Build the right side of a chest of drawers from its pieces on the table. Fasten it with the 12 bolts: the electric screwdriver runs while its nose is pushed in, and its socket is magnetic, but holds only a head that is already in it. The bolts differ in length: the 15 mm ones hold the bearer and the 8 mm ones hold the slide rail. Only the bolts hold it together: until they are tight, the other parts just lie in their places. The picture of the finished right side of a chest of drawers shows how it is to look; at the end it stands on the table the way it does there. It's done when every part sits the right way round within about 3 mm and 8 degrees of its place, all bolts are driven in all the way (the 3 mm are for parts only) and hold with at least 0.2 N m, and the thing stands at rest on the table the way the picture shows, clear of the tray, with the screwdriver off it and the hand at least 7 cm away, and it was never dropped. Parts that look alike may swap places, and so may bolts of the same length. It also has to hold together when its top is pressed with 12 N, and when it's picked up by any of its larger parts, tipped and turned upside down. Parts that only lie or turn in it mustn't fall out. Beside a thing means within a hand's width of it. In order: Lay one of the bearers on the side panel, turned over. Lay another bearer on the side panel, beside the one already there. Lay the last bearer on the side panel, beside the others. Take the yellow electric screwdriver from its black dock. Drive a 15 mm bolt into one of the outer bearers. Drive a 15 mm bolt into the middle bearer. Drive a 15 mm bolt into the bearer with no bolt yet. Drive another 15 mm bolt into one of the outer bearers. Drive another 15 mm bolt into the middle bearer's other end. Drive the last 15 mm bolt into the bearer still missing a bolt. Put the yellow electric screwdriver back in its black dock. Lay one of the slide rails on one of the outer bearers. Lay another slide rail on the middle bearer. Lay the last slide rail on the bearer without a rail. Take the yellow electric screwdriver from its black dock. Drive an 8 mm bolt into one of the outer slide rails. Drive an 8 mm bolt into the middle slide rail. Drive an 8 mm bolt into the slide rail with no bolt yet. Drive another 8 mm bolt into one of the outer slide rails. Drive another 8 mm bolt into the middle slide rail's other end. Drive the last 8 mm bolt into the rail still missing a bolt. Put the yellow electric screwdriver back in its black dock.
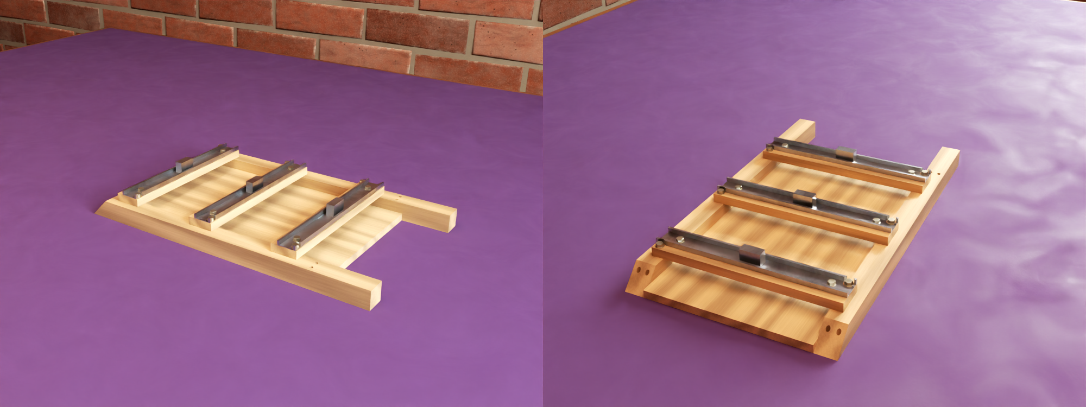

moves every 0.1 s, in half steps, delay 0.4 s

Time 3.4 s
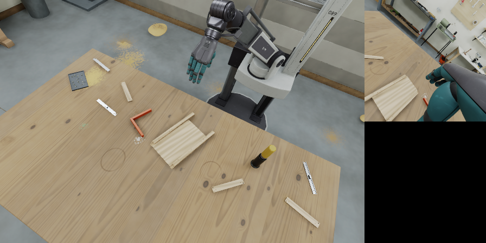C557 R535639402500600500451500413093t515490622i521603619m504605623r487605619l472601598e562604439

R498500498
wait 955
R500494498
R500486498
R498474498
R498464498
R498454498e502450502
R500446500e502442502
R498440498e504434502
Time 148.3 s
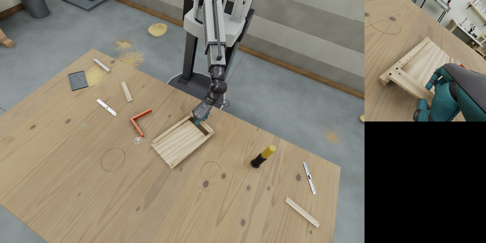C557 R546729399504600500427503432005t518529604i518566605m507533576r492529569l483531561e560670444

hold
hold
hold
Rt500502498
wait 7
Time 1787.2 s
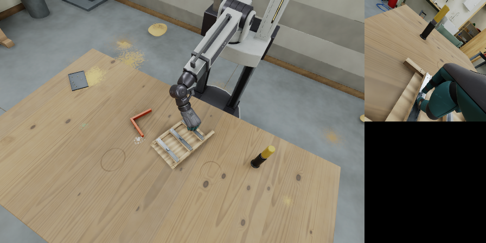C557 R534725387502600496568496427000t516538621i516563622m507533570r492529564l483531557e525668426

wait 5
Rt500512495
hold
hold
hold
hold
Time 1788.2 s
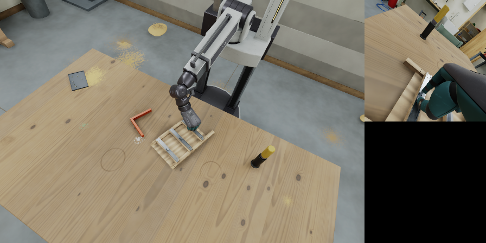C557 R534725387502600496568496427000t516538621i516563622m507533570r492529564l483531557e525668426

hold
hold
hold
hold
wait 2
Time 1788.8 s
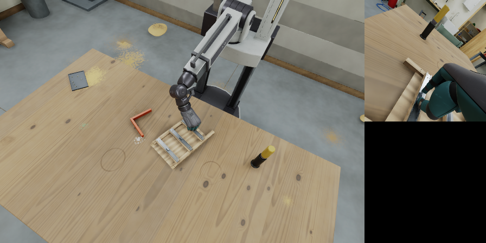C557 R534725387502600496568496427000t515538621i516563622m507533570r492529564l483531557e525668426

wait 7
Rt501512496
hold
hold
Rt501512495
hold
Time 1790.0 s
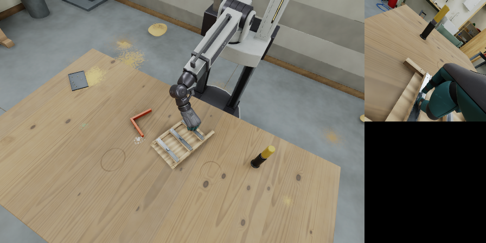C557 R534725387502600496568496427000t515538621i516563622m507533570r492529564l483531557e525668426

hold
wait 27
Rt502512495
hold
hold
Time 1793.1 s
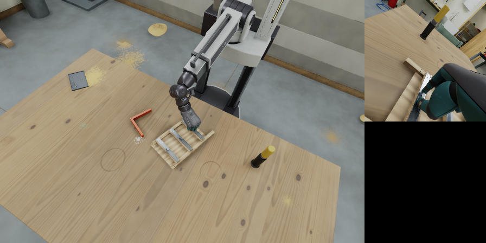C557 R534725387502600496568496427000t516538621i516563622m507533570r492529564l483531557e525668426

Rt501512495
hold
hold
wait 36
Rt501510496i501492498
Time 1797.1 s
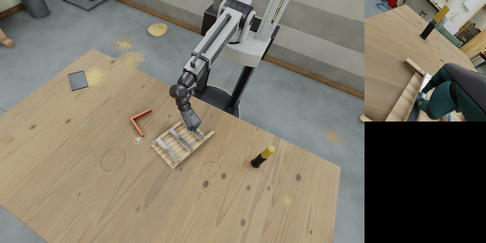C557 R534725387502600496568496427000t516538621i516563622m507533570r492529564l483531557e525668426

R500500498t500504498i500497499
Rt500499500i500499500
Ri500499500
Rt500499500i500501500
Rt500498500m500500501r500500501
Rt500497500i500503500
Rt500492500i500506500m500501506r500500503l500500502
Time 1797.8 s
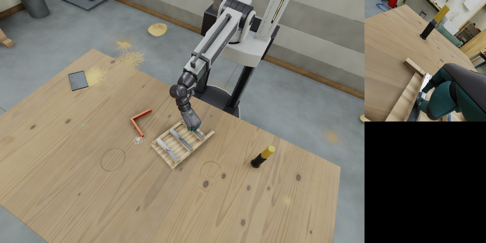C557 R534725387502600496568496427000t515537621i515564622m507533570r492529564l483531557e525668426

Rt500489500i500508500m499502510r499501508l499500507
Rt500487500i500510500m499502511r499501508
Rt500490501m499502510r499502509l499501507
Ri500503500m500501505r500501507l500501507
Rm500501503r500501505l500501506
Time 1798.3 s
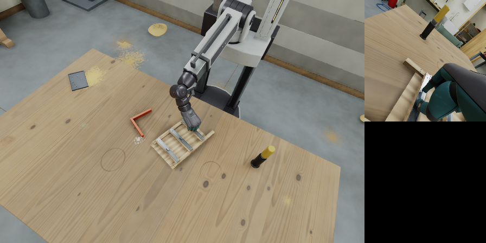C557 R534725387502600496568496427004t515532621i515568623m507533574r492529565l483531558e525668426

Rt500497500m500501502l500501504
hold
Rt500497500
Rt499497500
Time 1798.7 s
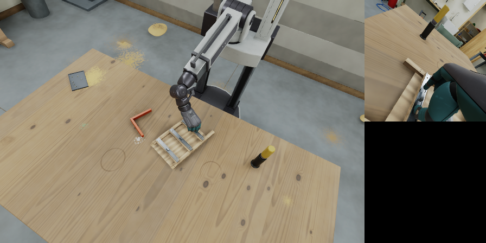C557 R534724387502600496568496427019t515522622i515576623m506535585r491531576l482532568e525668426

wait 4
R498498500
R498490500t500499501
R498478500t500500501
R498472500t500501500
R498472500t500502500
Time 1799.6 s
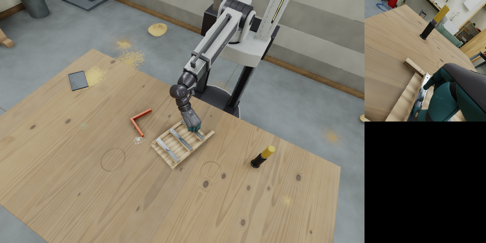C557 R534724387502600496568496427022t515519622i516576623m506536586r491531578l482532570e525668426

R500482500
hold
hold
hold
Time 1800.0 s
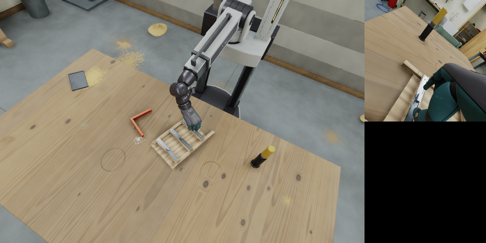C557 R534720387502600496568496427022t515518622i516576623m506536586r491531578l482532570e525664427

hold
hold
hold
hold
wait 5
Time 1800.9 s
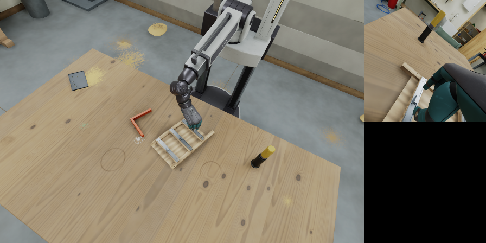C557 R534718387502600496568496427021t515520622i516576623m506536586r491531578l482532570e525663427

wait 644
Rt500498500i500502500m500501502
Rt500491501i501510500m499508514r499502509l500501503
Rt500481501i503520498m498526529r498515530l498505516
Rt500475500i505524497m498555534r496546543l492530533
Rt500479499i505518496m499555523r498561533l491555529
Rm500538508r499551514l491557514
Rm500522500r500532499l496541497
Rm500510499r500517497l500517495
Rl500509495
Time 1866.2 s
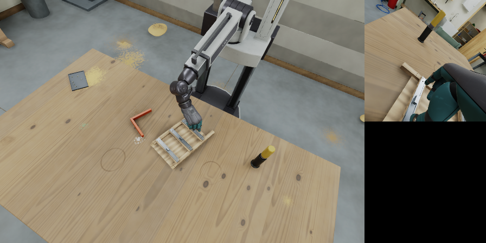C557 R534718387502600496568496427071t515499623i519597621m504573621r488558616l478547596e525663427

hold
hold
hold
hold
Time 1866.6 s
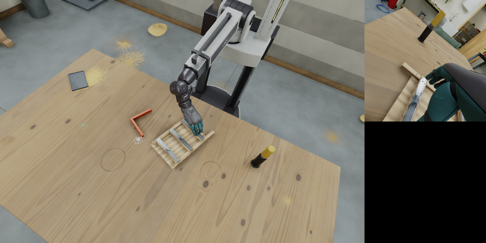C557 R534718387502600496568496427093t515491622i521603619m504604623r488603620l472598600e525663427

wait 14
R498500498502500500500
R512480491508498504500
R527456480517494509500
R546436469525494513500
R558428462529494516500
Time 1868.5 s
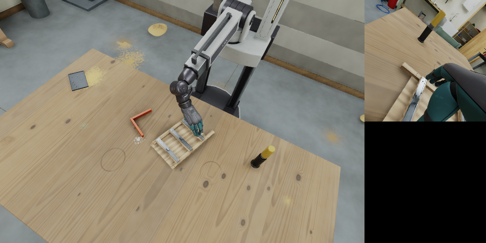C557 R534718387502600496568496427093t515490622i521603619m504605623r488605620l471602598e525663426

R564426458531494522500
R563426456530496526500
R567428456528498528500
R572432458528498532500
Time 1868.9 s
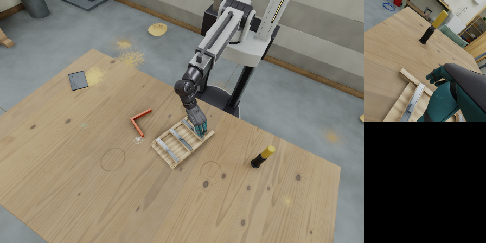C557 R541708383494599510570511430093t515490622i521603619m504605623r488605620l471602598e535650415

R578432461526500538500
R582434465524500541500
R588442465519502545500
R590452461513504549500
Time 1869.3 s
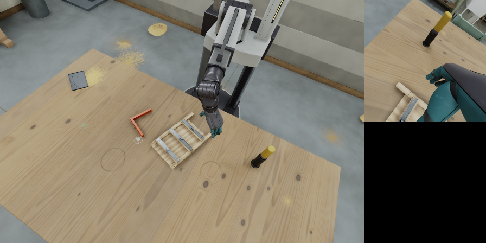C557 R555693375475592531567540437093t515490622i521603619m504605623r488605620l471602598e556634396

R590460459505504554500
R590464457497504556500
R595470454487504557500
R598478456479504557500
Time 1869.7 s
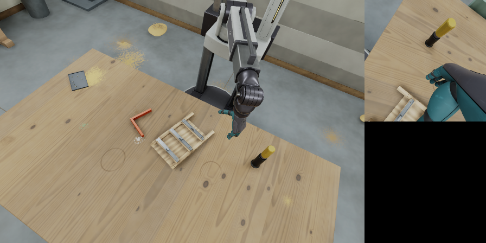C557 R572679368448573544548568445093t515490622i521603619m504605623r488605620l471602598e586625382

R598486456471502558500
R592494458465500556500
R586500459457496551500
R582508457453494547500
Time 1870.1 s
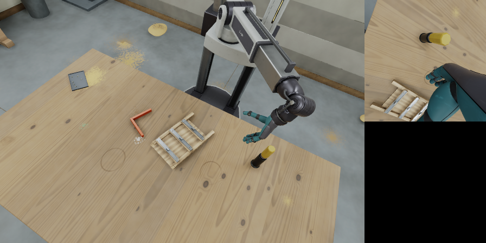C557 R591671359425549545515579440093t515490622i522603619m504605623r488605620l471602598e620626375

R578516459450492541500
R572528464448490537500
R560546470454488529500
R547564475461488520500
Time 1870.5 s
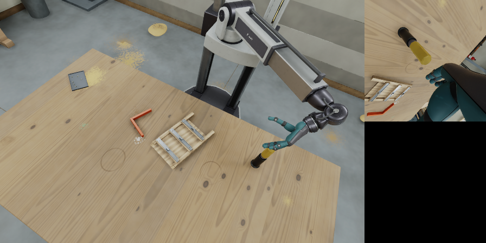C557 R610669350410527534487559420093t515490622i522603619m504605623r488605620l471602598e650638376

R529582484475492514500
R516592493486496507500
R506592496494498502500
R502590496
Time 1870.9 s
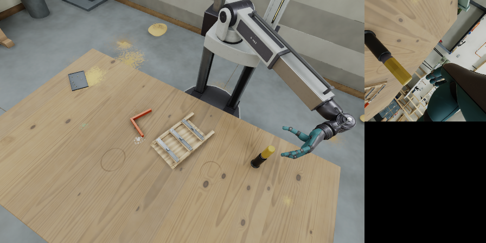C557 R625676342403514521482523404093t515490622i522603619m504605623r488605620l471602598e666658379

R500582496
R498574498
R496546500
R496518500
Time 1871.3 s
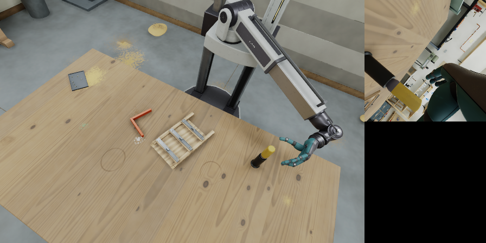C557 R629694340402510518484512402093t515490622i522603619m504605623r488605620l471602598e669677379

hold
hold
hold
hold
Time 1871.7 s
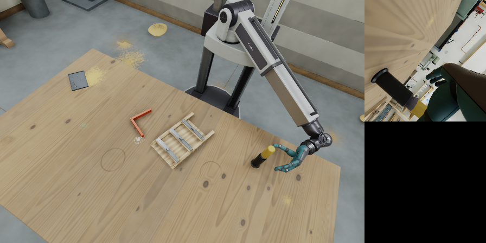C557 R629707340402510517484512402093t515490622i522603619m504605623r488605620l471602598e669686378

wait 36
R492498500
R472496504
R452496507
R443498511498498500500
R443500511
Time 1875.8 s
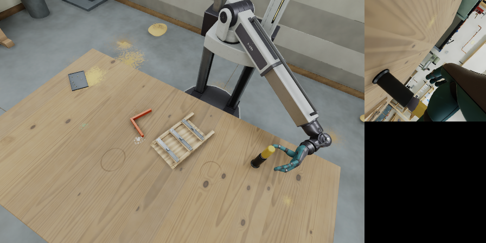C557 R629707340402511517484513402093t515490622i522603619m504605623r488605620l471602598e669686378

R439500512
R440498510
R442498509
R448498509
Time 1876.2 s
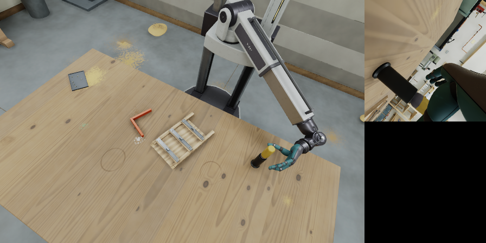C557 R620706342402511517485512402093t515490622i522603619m504605623r488605620l471602598e659686381

R454498507
R464498504
R482498501
hold
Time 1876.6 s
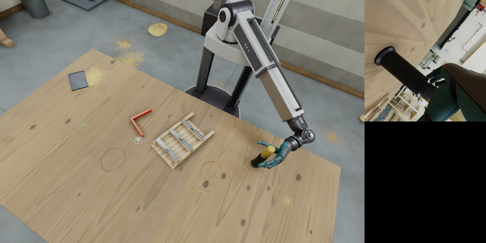C557 R608706344402511516485512402093t515490622i522603619m504605623r488605620l471602598e649685384

hold
hold
hold
hold
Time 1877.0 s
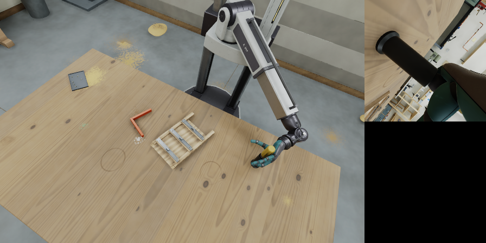C557 R602706345402511516485512402093t515490622i522603619m504605623r488605620l471602598e645685385

hold
Rr500502499
Rt502503500i500494502m500498500
Rt507519502i500468502m500482501r500493502l500498501
Rt513541499i499441485m501447488r500461501l501483506
Rt517564484i498438457m501433465r502428476l505448501
Rt512550483i498460457m501447457r504432451l508434477
Rt505534483r503459449l509448463
Rt501513492i499496486r502488473l505476466
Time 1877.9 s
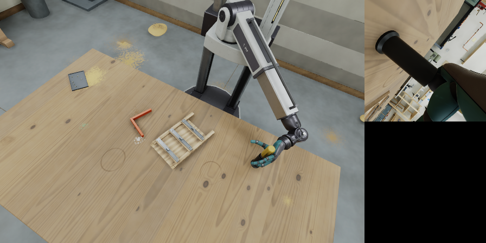C557 R602706345402511516485512402074t519501624i522584623m504594624r488602621l471600599e645685385

Rt500509494i499496489m500497491r501498492l502493479
Rt499509494i500497490m500498492r501499495l502497486
Rt498506497i500497492m500499497r500499494
Rt500505497i500498494m500499496r500499493l503498486
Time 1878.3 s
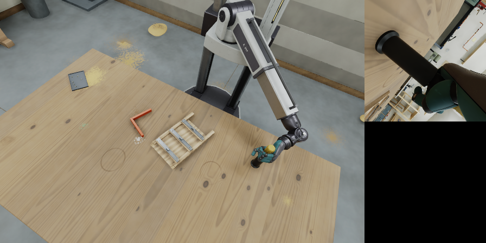C557 R602706345402511517485512402000t535553610i519535586m505531583r491527577l479532578e645685385

Rt499504497i500498492m500499496r500500493l503498486
Rm500499495r500500492l504499485
Rt499504498i500498492m500499495r500500491l504499484
R502500498t499503498i500498491l503499483
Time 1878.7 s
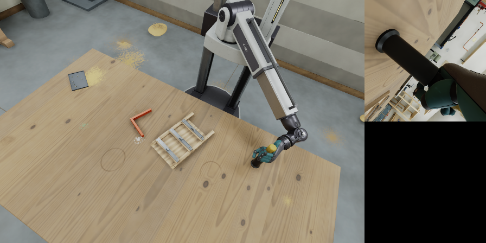C557 R602706345402511517485512402000t535559606i519534580m505529577r492525574l480531573e644685385

Ri500497491m500500495r500501490l504499482
Rt499503498i500497490l503499481
Rt499504498i500497490r500501490l504499481
Ri500497489r500502489l503498480
Rt498504498l504499480
Rt498504498i500497488r500502489
Rr500502488l504498479
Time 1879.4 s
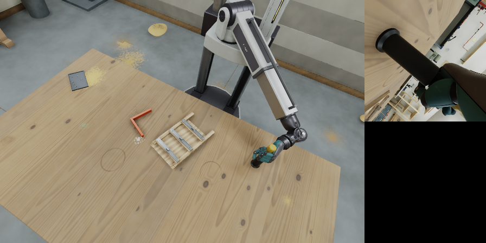C557 R601706345402510516485512402000t535564603i519533576m505529574r492526571l480531571e644685385

Ri500497487l503498478
Rt498504497l503498477
Ri500496487
Rt498505497i500496486r500503488l503498477
Rm501500497r499503487
Ri501496485l503498477
hold
Rr500504487
Ri500496484m500500497r500504486
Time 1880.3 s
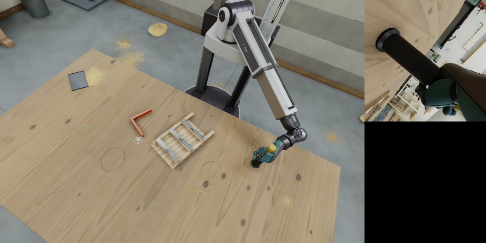C557 R601706345402510516485512402000t535565602i519532575m506529574r491526570l480530571e644685385

Rl502498477
hold
Ri500496483m499500497
Rt497505498
Rl503498477
R506500500m500500498
Rt498505497i501497482
Rl503498476
hold
Rt498505496l503498477
Ri501497481
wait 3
Ri501497480
hold
hold
Rt498504498
Ri501497479
hold
Rl504498477
Rm500501499
Rl503498477
Ri501497478
hold
hold
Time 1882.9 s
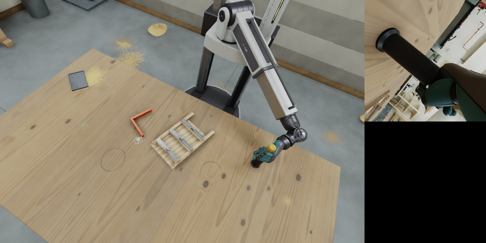C557 R601706345402510517484512402000t534565602i519532575m505529574r492526570l480529571e644685385

Rl502498477
hold
hold
Ri500498478
hold
hold
Ri501498478m501500498
Rl502498478
hold
Rm500500498
hold
hold
hold
Rm499500498
Rt498503498
hold
hold
Ri501499477
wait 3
Rr499504486
Rt499504499
hold
Rm501500499
hold
Rl503498477
Rt499504497
Rr500504486
hold
Rt498504497
R504482498m499501498
R504454498t498503498
R500426498502500498500
R492412502
R482410507502504494500l502498478
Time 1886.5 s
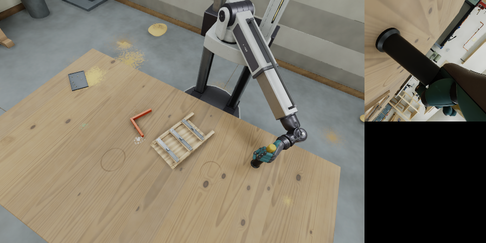C557 R601705345402510517485512402000t535566601i519532574m506529574r492525570l480529571e644684385

R473416512501506490500m500500499
R455438521505510482500
R436462534506514474500
R418480543506520466500r499504487
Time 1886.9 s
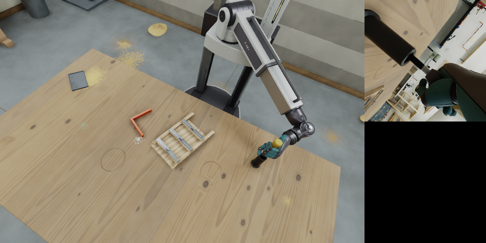C557 R601688345402512518484513402000t535565601i519532574m505529574r492525569l480529571e643669385

R411492547506524462500
R405500550505526458500t498502499
R403504556501526458500
R401502558499526456500t497503499
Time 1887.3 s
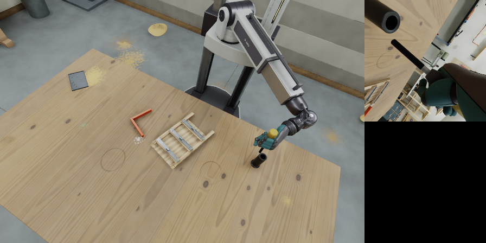C557 R588680352408528528477521405000t535565601i519532574m505529574r492525570l480529571e631653388

R399502558495528456500
R397502554493528456500i500499478
R397502552489530457500
R397502552488530459500t498503498
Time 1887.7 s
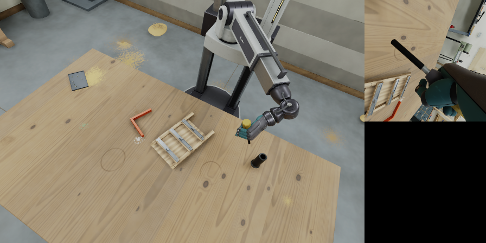C557 R569681365427552544468531410000t535565602i519532574m505529574r492525570l480529571e607642392

R397504554486532461500m501500499
R397504554482532461500t499503498
R399504556480534461500i501499478
R399506560478534463500
